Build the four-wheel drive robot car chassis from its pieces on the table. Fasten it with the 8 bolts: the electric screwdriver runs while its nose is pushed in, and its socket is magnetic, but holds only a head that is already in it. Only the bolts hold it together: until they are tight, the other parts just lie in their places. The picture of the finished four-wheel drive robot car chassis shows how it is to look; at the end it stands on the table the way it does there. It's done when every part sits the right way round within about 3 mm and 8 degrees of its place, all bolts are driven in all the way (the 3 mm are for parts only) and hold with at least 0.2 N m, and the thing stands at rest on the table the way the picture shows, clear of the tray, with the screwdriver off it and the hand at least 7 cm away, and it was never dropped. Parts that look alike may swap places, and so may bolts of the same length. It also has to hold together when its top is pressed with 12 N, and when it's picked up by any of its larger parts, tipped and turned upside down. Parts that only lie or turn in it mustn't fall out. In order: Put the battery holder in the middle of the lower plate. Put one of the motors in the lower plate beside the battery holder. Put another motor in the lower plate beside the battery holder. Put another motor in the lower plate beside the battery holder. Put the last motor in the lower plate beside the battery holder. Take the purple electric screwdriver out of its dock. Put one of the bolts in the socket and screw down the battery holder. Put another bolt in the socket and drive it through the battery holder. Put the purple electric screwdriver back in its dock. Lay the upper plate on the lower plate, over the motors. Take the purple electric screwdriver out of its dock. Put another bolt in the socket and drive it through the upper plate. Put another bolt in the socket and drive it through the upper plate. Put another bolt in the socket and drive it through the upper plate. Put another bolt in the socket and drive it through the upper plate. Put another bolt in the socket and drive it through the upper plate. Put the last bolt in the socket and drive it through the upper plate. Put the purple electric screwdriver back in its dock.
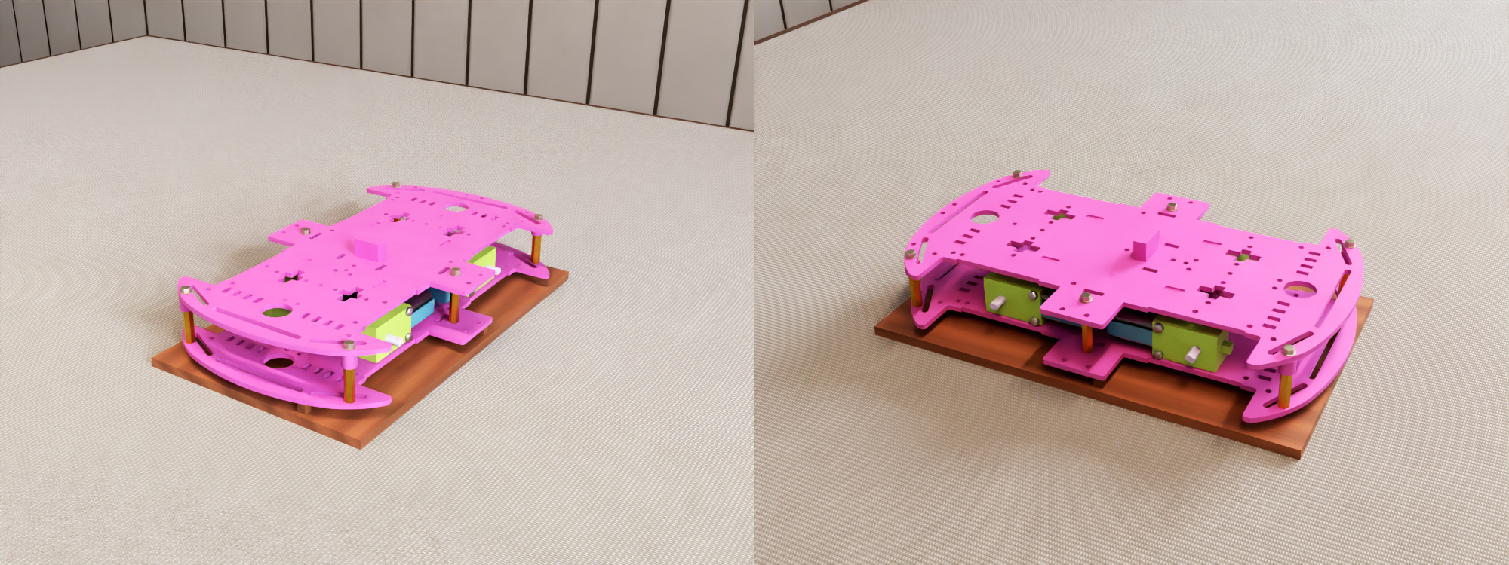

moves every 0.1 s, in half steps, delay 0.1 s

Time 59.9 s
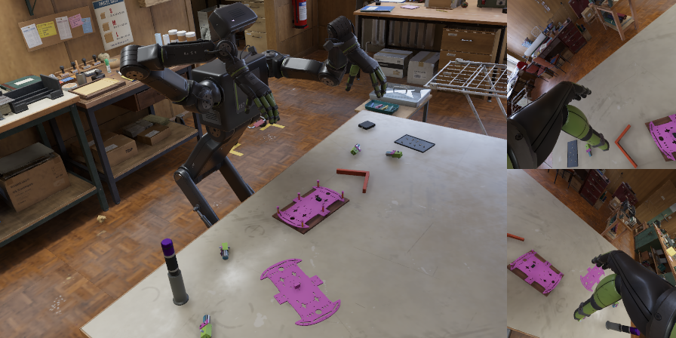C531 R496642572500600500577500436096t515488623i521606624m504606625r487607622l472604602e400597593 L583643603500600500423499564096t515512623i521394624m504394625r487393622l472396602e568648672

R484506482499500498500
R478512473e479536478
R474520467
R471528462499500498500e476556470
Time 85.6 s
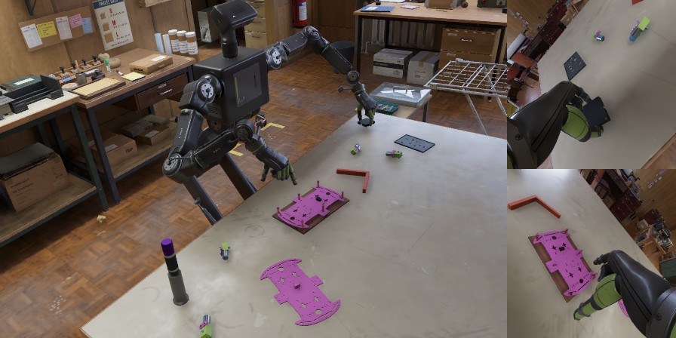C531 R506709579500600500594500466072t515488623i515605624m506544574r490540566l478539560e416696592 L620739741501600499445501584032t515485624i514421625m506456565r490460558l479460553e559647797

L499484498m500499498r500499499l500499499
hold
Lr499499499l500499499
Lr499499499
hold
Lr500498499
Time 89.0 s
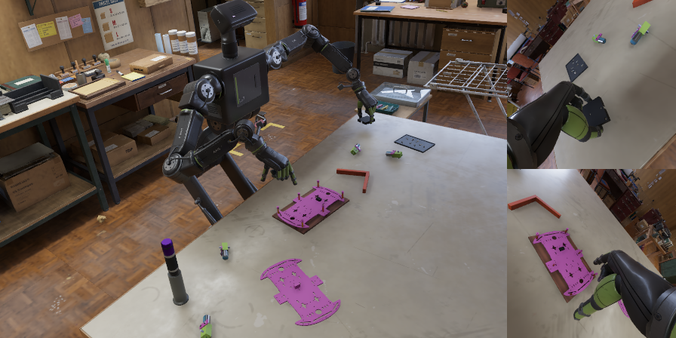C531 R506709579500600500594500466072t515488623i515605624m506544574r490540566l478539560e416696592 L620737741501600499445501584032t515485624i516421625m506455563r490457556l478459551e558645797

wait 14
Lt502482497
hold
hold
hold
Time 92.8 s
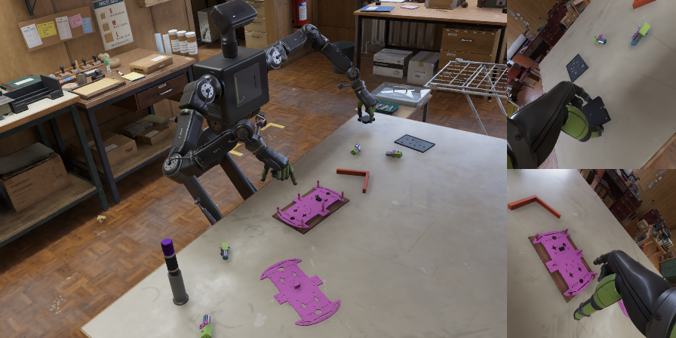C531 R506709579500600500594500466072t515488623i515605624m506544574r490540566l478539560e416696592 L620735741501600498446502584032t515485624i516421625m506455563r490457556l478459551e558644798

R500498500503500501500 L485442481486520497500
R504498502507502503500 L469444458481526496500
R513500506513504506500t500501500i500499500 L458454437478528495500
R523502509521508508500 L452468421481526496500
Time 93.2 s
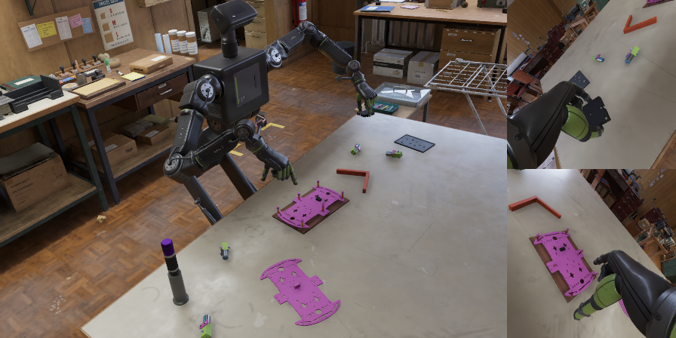C531 R507709579499600502594502465072t515488623i515605624m506544574r490540566l478539560e418696591 L617725736502599487459513590032t515485624i516421625m506455563r490457556l478459551e555640800

R529502512531510511500t500502501i500498501 L451480415482524497500
R539504516539512516500 L449482416481524496500
R545504519545514519500t500502501i500498501 L446484418481524496500
R547504522548516519500t500502501e576492492 L444486419481524496500t500482497
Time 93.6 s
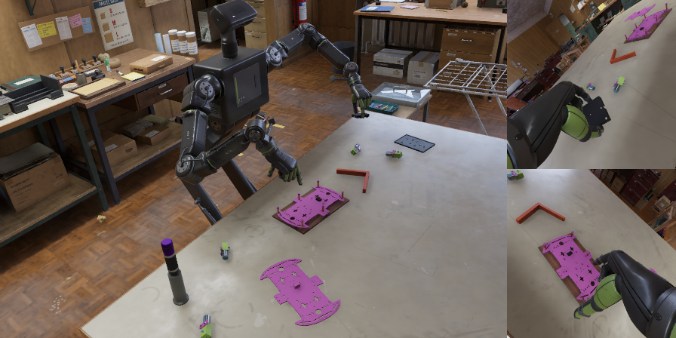C531 R513710583491596525590518461069t515489623i515604624m506544574r490540566l478539560e430697589 L606719718502596472478527594032t515485624i516421625m506455563r490457556l478459551e555643800

R546504523548516519500t500504501e564484492 L446484418481524496500
R541506524548516519500t500510502i500494502m500500499r500500499l501501499e554482492 L447484417481524496500
R540506522548516519500t500514503i500488503m500500497r500500497l501500497e550482497 L447484417481526496500t501482497
R539508520547516518500t500518502i500483503l501500497e548484498 L444486419482524495500
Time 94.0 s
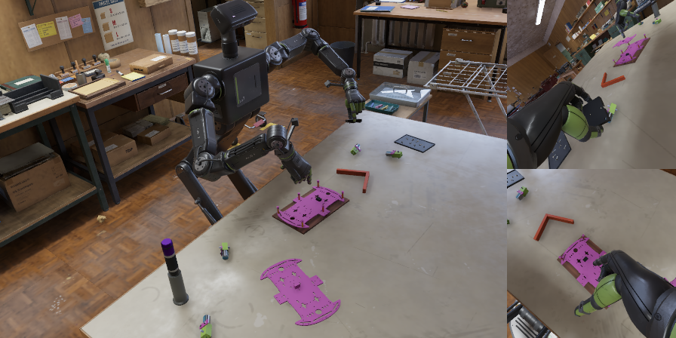C531 R523711589483578560581546463063t515494625i515602625m506544574r490540566l479539560e445695588 L594716699498591459496541591032t515485624i516421625m506455563r490457556l478459551e559650797

R538506519544514517500t500511501i500490502m500500497r500500497l501500497e543486501 L444486424482520495500
R531508516537512514500t500509500i500492501m500500497r500500497l501500497 L453490437480512494500
R527506516532512513500t500506499i500494500m500500497r500500497 L459490443479508492500
R528504518532512513500t500501499i500498500m500500497r500500497l500500498 L459492443477506491500
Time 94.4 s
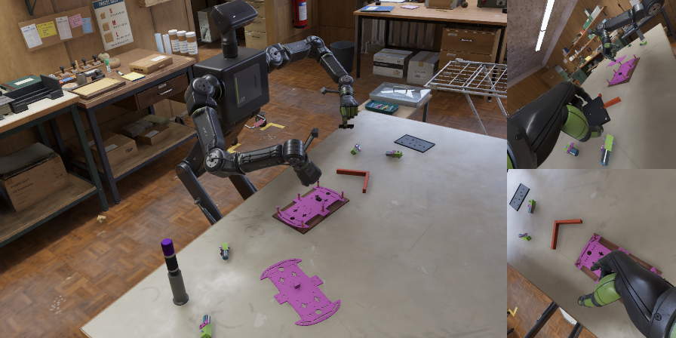C531 R532712594481551584569567474040t515510627i515587628m506544570r490540562l479539556e456692588 L583714682495584447511554584032t515485624i516421625m506455563r490457556l478459551e564658792

R533506519540514515500t500503499i500497500m500500497r500500497l500500498 L452492436472506489500t502482497
R537508521547516518500t500500499i500501499m500500497l500500498 L448490429469508489500e486608474
R541506524548516519500t500485498i500512497m500500503r500500502l500500501 L446488423466508488500
R540508526548514519500t500486499i500512497m500500508r500501507l500500506 L444490419466508488500e468628449
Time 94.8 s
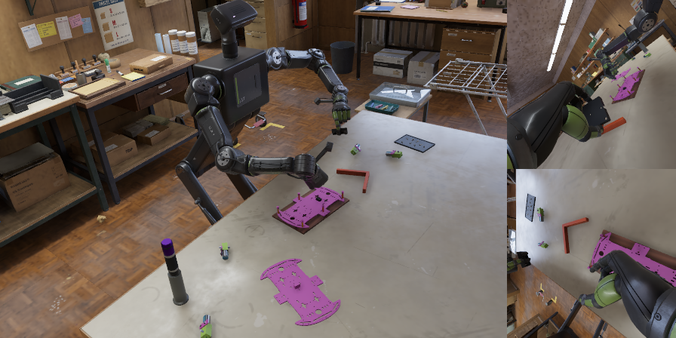C531 R540713599487521597559580490033t515514626i515582628m506544566r490540559l479539553e466692592 L573712668497572431520568571032t515485624i516421625m506455563r490457556l478459551e563675787

R537508529548514519500i500509498m500499507r499502506l499501505 L444490419465508487500e456630435
R533506529545516519500t500497499i500501499m500500504r499501504l500501504 L442492421466508488500e448622426
R525502529540514517500r500500502l500500502 L442492421468508487500
R520498532532510513500e509508513 L446490423471508488500
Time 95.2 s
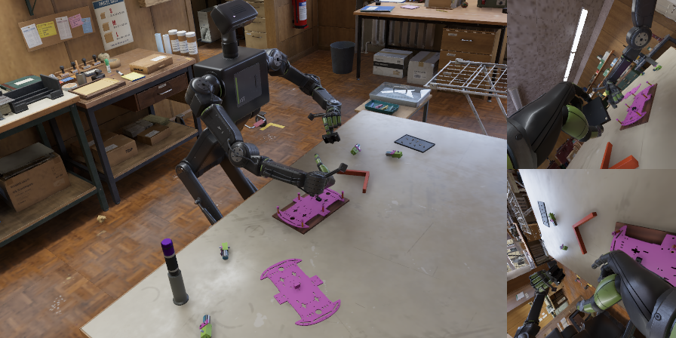C531 R549713605497484599546587516052t515501625i515593625m506543574r490541565l478540558e477691598 L561709649498552415531581549032t515485624i516421625m506455563r490457556l478459551e554702774

R517494541516506506500 L455490434473506491500
R510490548e475528506 L465492449479504492500
R503484553 L474494467487504494500
R500484548 L483496480492502495500
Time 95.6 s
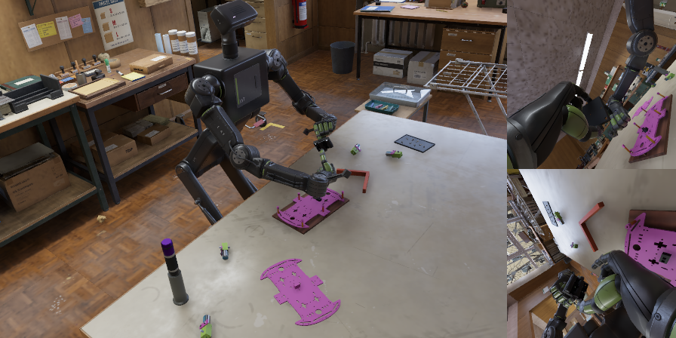C531 R554712613504470595542587526052t515501624i515592625m506543574r490540566l478539560e476696600 L552707634498535406539587531032t515485624i516421625m506455563r490457556l478459551e545717758

R498490534
R498494520 L497498499498500501500
R499496510 Lt501482497
hold
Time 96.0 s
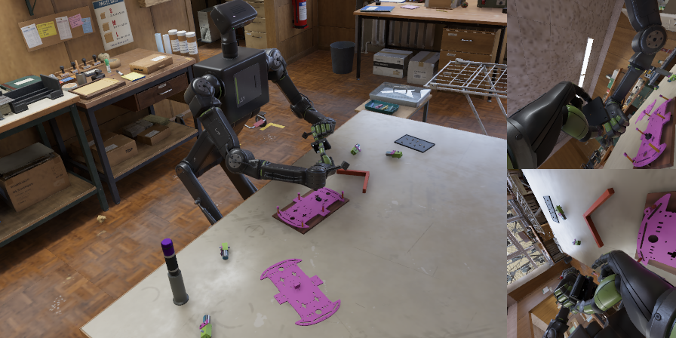C531 R554710621504470595542587526052t515501624i515592625m506543574r490540566l478539560e472700602 L550707631497531405540587527032t515485624i516421625m506455563r490457556l478459551e543719754

hold
hold
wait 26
R496494505502500499500
R496490512
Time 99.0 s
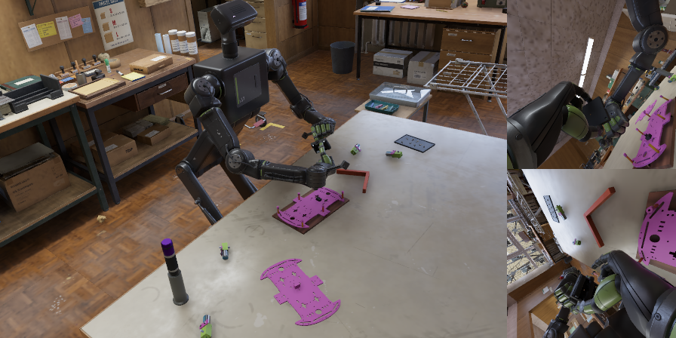C531 R554710621504470595542587526052t515501624i515592625m506543574r490540566l478539560e472700602 L550707631497531405540587527032t515485624i516421625m506455563r490457556l478459551e542719754

R497488521
R497486528500502500500
R497488525
R497492518
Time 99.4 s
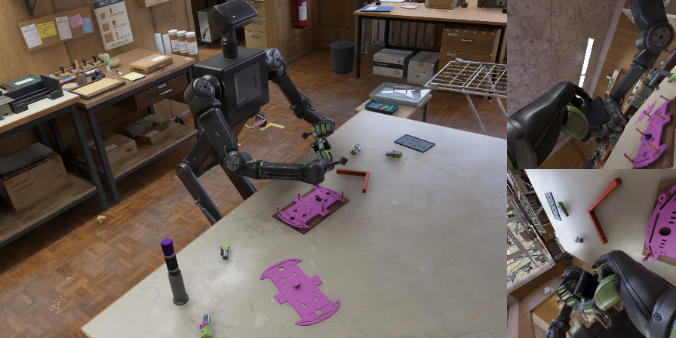C531 R554707626504469595543587526052t515501624i515592625m506543574r490540566l478539560e470703603 L550707631497531405540588527032t515485624i516421625m506455563r490457556l478459551e542719754

R499496510
hold
hold
Rt500506500i500495500 L498498501
Rt500507500i500494500
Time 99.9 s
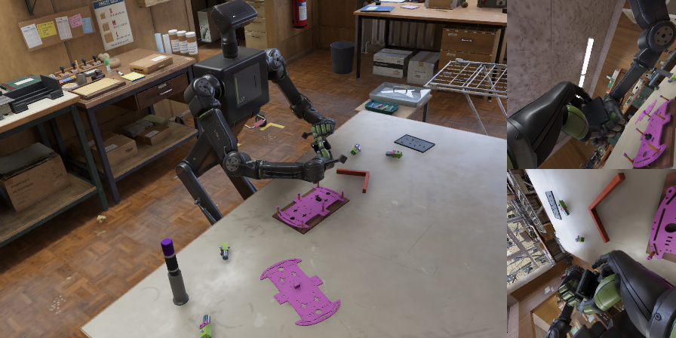C531 R554707628505469595543587526052t515501624i515592625m506543574r490540566l478539560e469704604 L550707631497531405540587527032t515485624i516421625m506455563r490457556l478459551e542719754

Rt500507500i500494500
Rt500506500i500494500
Rt500506500i500494500
Rt500505500i500494500
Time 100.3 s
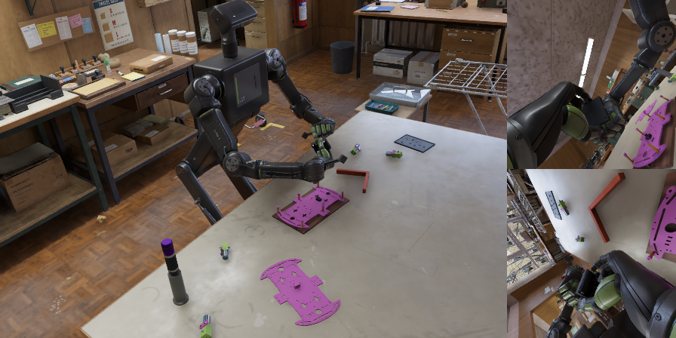C531 R554707628504469595543587526041t515508624i515585625m506543574r490540566l478539560e469704604 L550707631497531405540587527032t515485624i516421625m506455563r490457556l478459551e542719754

Rt500499500i500495500
Ri500495500
Ri500495500
Ri500495500
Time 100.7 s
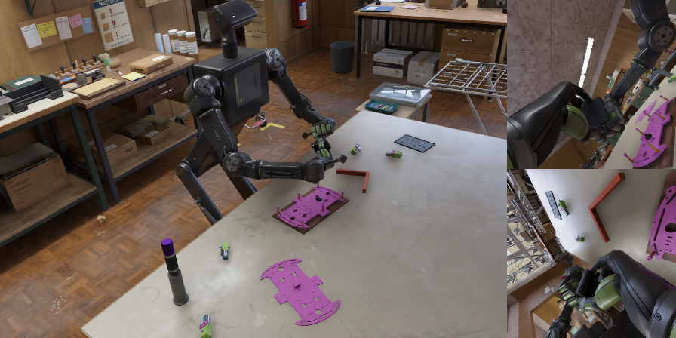C531 R554707628504469595543587526036t515509624i515578625m506543574r490540566l478539560e469704604 L550707631497531405540588527032t515485624i516421625m506455563r490457556l478459551e542719754

Rt500506500l501500499
Rt501514500i501490499m500500497r500500497l501500497
Rt501520498i502484497
Rt501517498i502483497m500500497
Rt501518497i502481496m500500497r500500497l501500497
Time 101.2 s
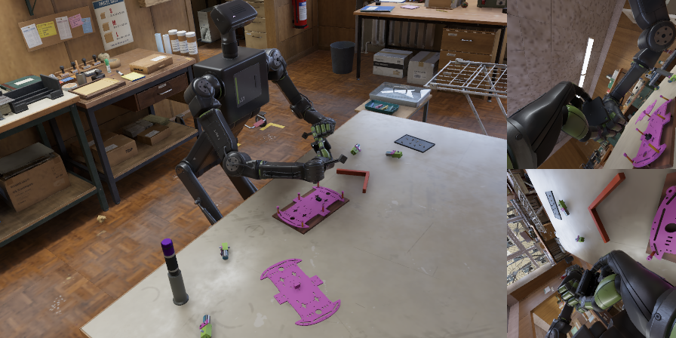C531 R554707628504469595543587526033t515512624i515577625m506544572r490540564l479539557e469704604 L550707631497531405540587527032t515485624i516421625m506455563r490457556l478459551e542719754

Rt500518498m500500497
Rm500500497r500500497
Rm500500497r500500497l500500498
Rt501518498m500500497l500500498
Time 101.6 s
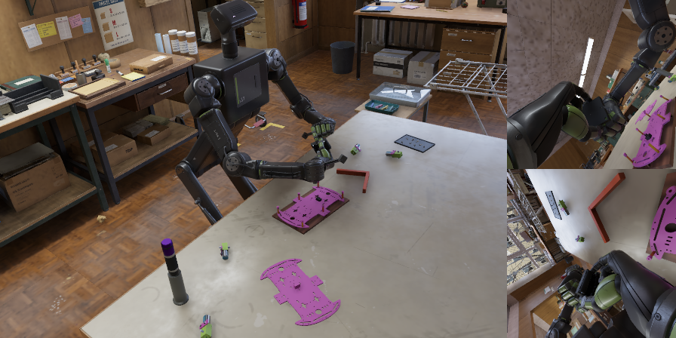C531 R554707628504469595543587526033t515512624i516576625m506544568r491540561l480539555e469704604 L550707631497531405540587527032t515485624i516421625m506455563r490457556l478459551e542719754

Rm500500497r500501497
Rm500500497l500501498
Rm500501498r499501498
Rm500501498r499501499
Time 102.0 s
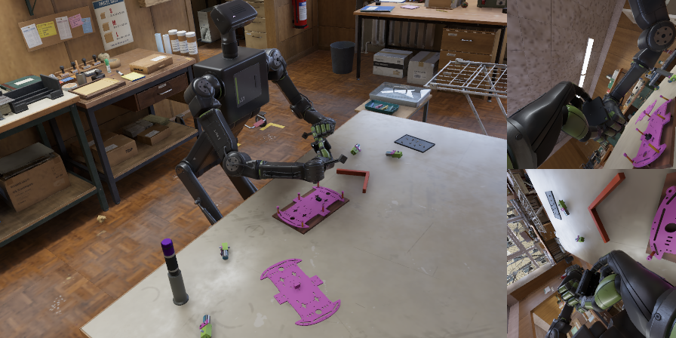C531 R554707628504469595543587526033t515512624i516576625m506544565r491540558l479539553e469704604 L550707631497531405540587527032t515485624i516421625m506455563r490457556l478459551e542719754

Rm500501499r499501499l500501499
Lt501482497
Rr500502499
Rl500501500
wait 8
Rt502519498
hold
hold
Ri501482497
hold
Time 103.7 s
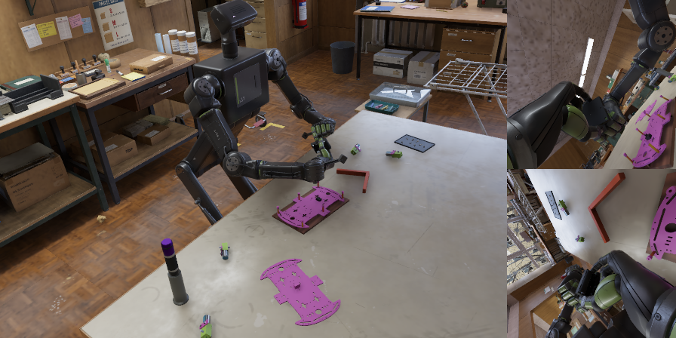C531 R554707628504469595543587526033t516512624i516576625m506545563r490543556l478542551e469704604 L550707631497531405540588527032t515485624i516421625m506455563r490457556l478459551e542719754

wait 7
Rt501518497
hold
hold
Rt501518498
hold
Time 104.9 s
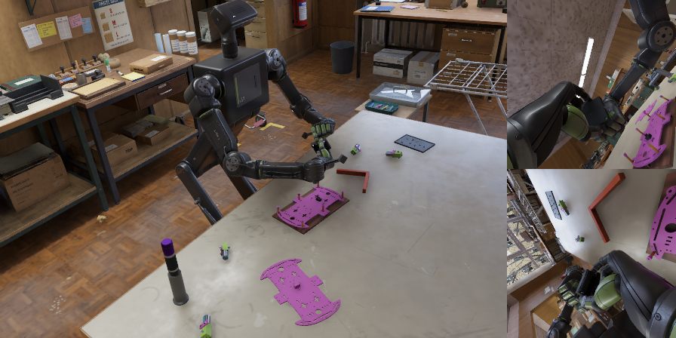C531 R554707628504469595543587526033t516512624i515577625m506545563r490543556l478542551e469704604 L550707631497531405540588527032t515485624i516421625m506455563r490457556l478459551e542719754

hold
Lt500483497
Lt500492499i500508499
Lt500501500i500499500
Rt500518498 Lt500502500i500497500
Lt500504500i500496500
Lt500512500i500489500m500501503r500502502l500501502
Lt500513500i500489500m500501506r500501504l500501503
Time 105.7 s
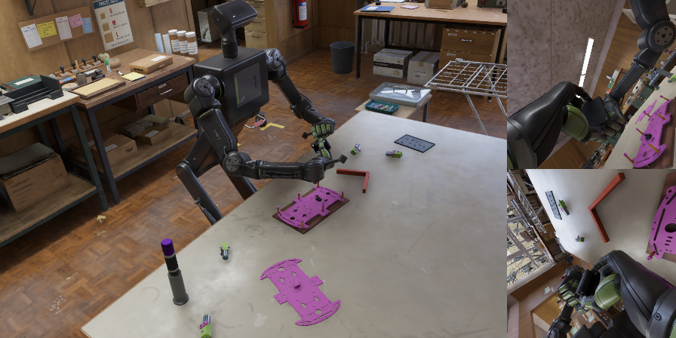C531 R554707628505469595543587526033t515512624i515576625m506545563r490543556l478542551e469704604 L550707631497531405540588527036t515487624i515418625m506455563r490457556l478459551e542719754

Lt500509500i500492500m500500507r500502507l501502506
Li500498500m500500506l500500504
Lm500500506r500501503l500501502
Lr500500502l500500502
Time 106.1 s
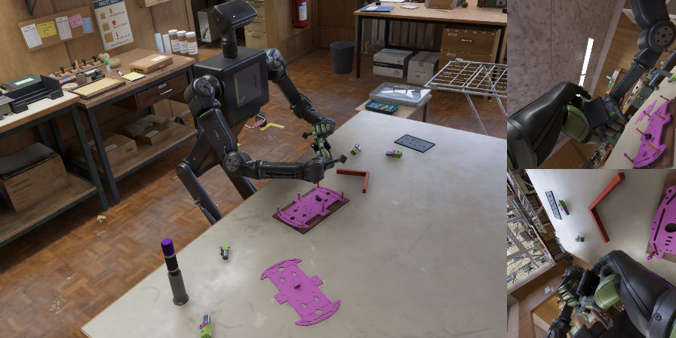C531 R554707628504469595543587526033t515512624i515576625m506545563r490543556l478542551e469704604 L550707631497531405540587527053t515499624i515407625m506456570r490459562l478460556e542719754

L499498498r500500502
Lm500500501
Lr500500502l500500502
hold
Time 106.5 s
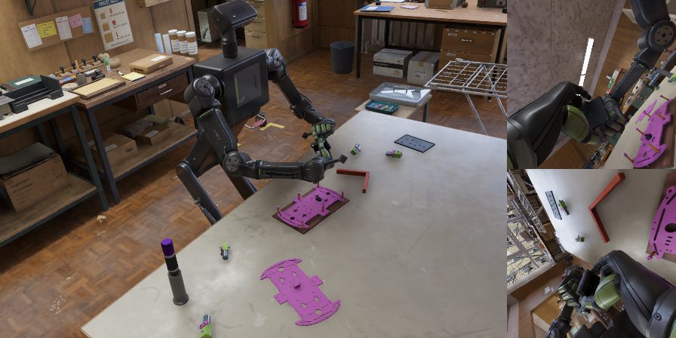C531 R554707628504469595543587526033t515512624i515576625m506545563r490543556l478542551e469704604 L550707631497531405540587527052t515499624i515408626m506456574r490459564l478460558e543719754

L499496506
L500492514r500501501l501500501
L499486529
L499482543t500499500
L508476542506502501500t500496500i500504500e526470545
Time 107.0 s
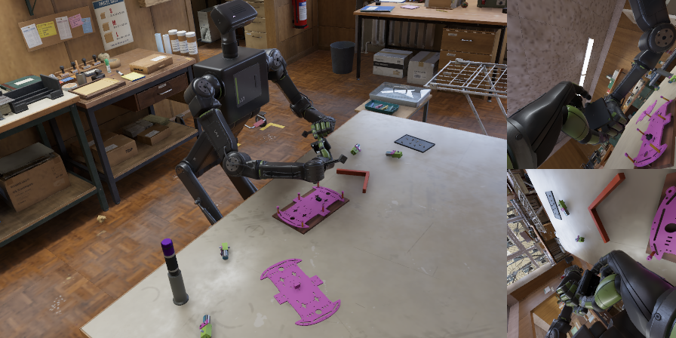C531 R554707628504469595543587526033t515512624i515576625m506545563r490543556l478542551e469704604 L550706633497531405540587527052t515499624i515408626m506456574r490460566l479461559e542719757

R498498497494498499500 L518470531514504500500t500491501i500508501m500500498r500499498l500500498
R494498487485498498500 L525466510527508502500t500486500i500514500m500500497r500500497
R492498479477498498500 L531466490539512506500t500501500i500499500m500500501r500500501l500501500e615402498
R487500473471496495500 L537468476546512506500t500501499i500499499m500500502r500500501l500500501e613392473
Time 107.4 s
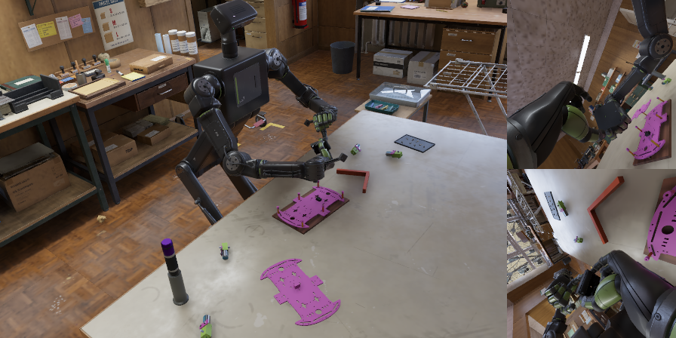C531 R554707627504472596543587524033t515512624i515576625m506545563r490543556l478542551e469703603 L552701641495538408540585533044t515494625i515413626m506456573r490460565l479461559e554708765

R482502469465494494500 L540472470551512506500t500506499i500493499r500500502e594398454
R480502465461494494500 L538474471551514506500t500501500i500499500
R481502462455494493500 L539478480552512507500
R483502461455494493500 L541484498549502507500t500496500i500504500
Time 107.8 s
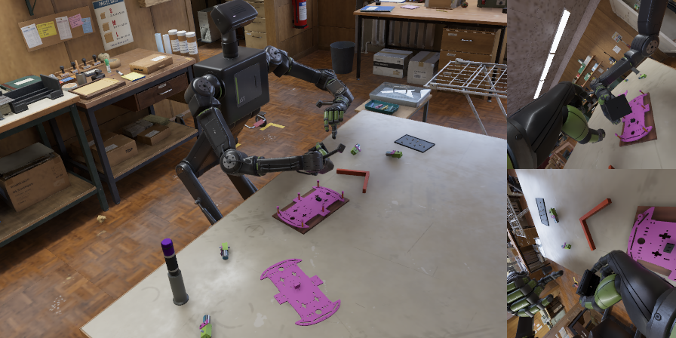C531 R550709620499499600546589501033t515512624i515576625m506545563r490543556l478542551e467698597 L562696636483571431542568560044t515494624i515412625m506456574r490460566l479461559e575686756

R484500463455494493500 L543490520539480506500t500490500i500510500m500500498r500500498l500500499
R485500465455494493500 L542500544531462504500t501486499i501514499m500500497r500500497l500500497
R485500465455494493500 L536512565528454503500t501482498i501517498m500500497l501500497
R486500466456494495500t502518498 L535520573527454504500i501513498m500500497r500500497
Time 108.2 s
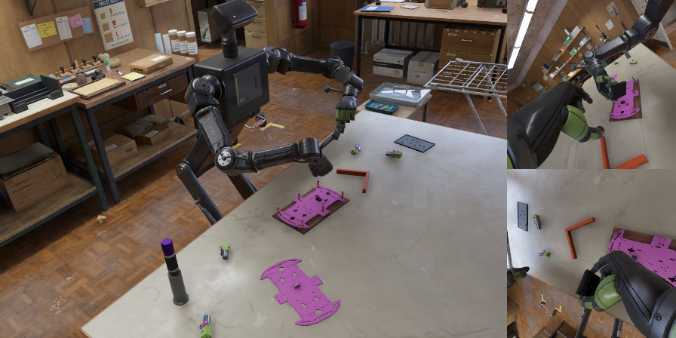C531 R547711611496534594551582473033t515512624i515576625m506545563r490543556l478542551e463692591 L572695640486588455530547583032t515486624i515421625m506456573r490460565l479461558e581671756

R483502466456494495500 L534522576528454506500t499505501i499494501m500500503r500500502l500500502
R481502467455494493500 L533522574529454505500t499508501i499492501m500500502r500500502l500500502
R481504467455494493500 L531524575528452503500i499492501m500500503
R483504470455494493500e477482482 L531524575528454503500t499500500i500501500m500500501r500500502l500500502
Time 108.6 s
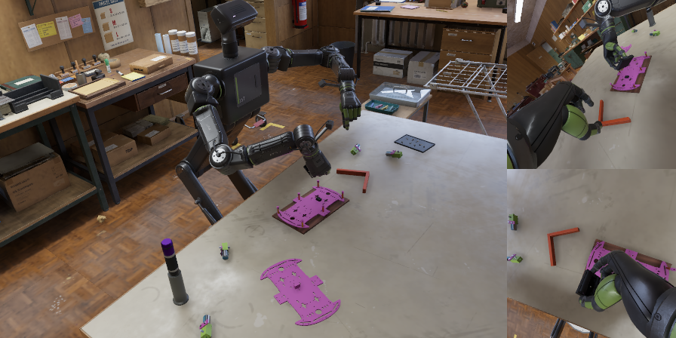C531 R544713604494560580555569453033t515512624i515576625m506545563r490543556l478542551e459688587 L579700655495595469501531595021t516478624i516427625m506456572r490460564l479461557e578663769

R483504470455494493500 L534522576528454503500t500498500r500500501
R482504469455494493500 L534518568525458503500t500497500i500501500l500500501
R482506469456494495500 L530518559521466503500t500492499i500506499m500500499r500500499l500500499
R482510469456494495500 L522516545517474504500t501488498i501511498m500500497r500500497l500500497
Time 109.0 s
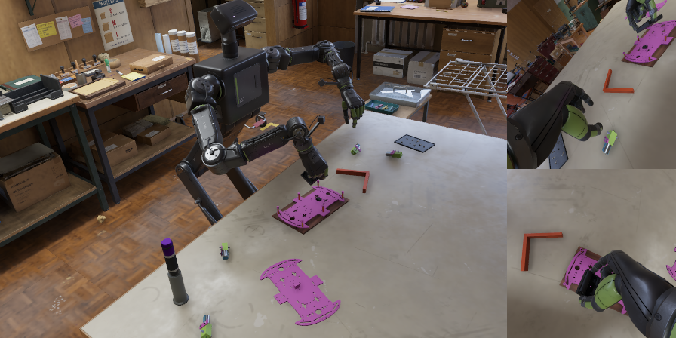C531 R540715595495586551561543434033t515512624i515576625m506545563r490543556l478542551e453685583 L588706674500600491463509593025t515481624i515425625m506456574r490460566l479461560e575659777

R485514472455494493500 L512510530511482502500t501483497i501516497l501500497
R487522480455494493500 L506506517507490500500t501486497i501513497m500500497r500500497
R493528493458496494500t500518497 Lt499508502i499493502m500500502r500500502l500500502
R497534502466496495500 L498498501r500500502l500500502
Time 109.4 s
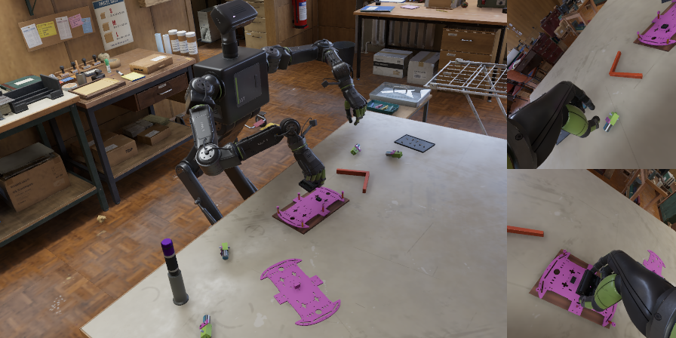C531 R537718588497597523565519427033t515512624i515576625m506545563r490543556l478542551e448685582 L592709682499600499450500587005t516467622i516437623m506457571r490460563l479461557e573659779

R499542506479496497500 Lt499514503m500500502
R499548506489498498500t501518498 Lm500500502r500500501l500500501
R497552502
R497546499
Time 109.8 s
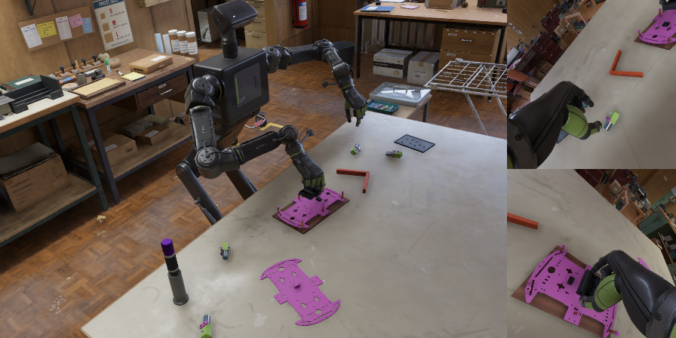C531 R537729587499600501568501427033t515512624i515576625m506545563r490543556l478542551e446689584 L592710682499600500450500587021t515478624i515428626m506457573r490460565l479461559e574659779

R499532498
R499518498
R499506498
hold
